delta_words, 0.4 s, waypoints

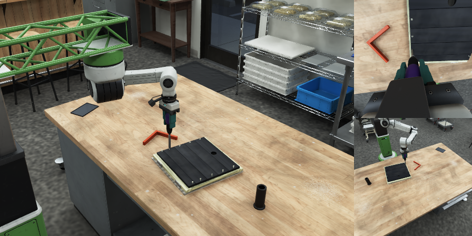R -42 898 1538, 0 100 0, 63 0 -78, 35. Base. Camera 1077, 0 49 87, 100 1 0

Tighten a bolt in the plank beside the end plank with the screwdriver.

R left 2 down 1 away 2 tipaway 0 close 35
